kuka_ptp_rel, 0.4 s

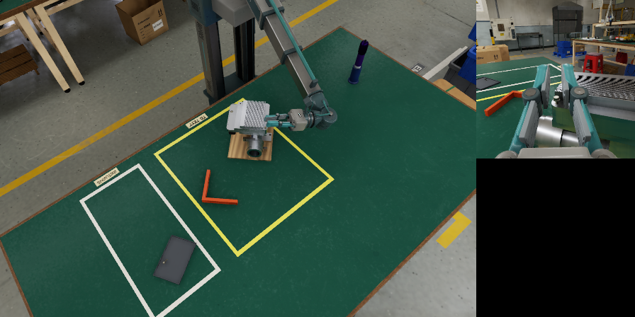R joints 14 72 167 167 -101 -105 -75, 688 -385 178, -41 -88 25, -90 43 0, 13. Torso joints 635. Base. Camera 1285 -943 1185, -45 31 -84, 62 78 -5

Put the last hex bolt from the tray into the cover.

PTP_REL {A1 -0.04, A2 4.71, A3 -7.6, A4 -7.6, A5 -1.14, A6 0.92, A7 -4.77}
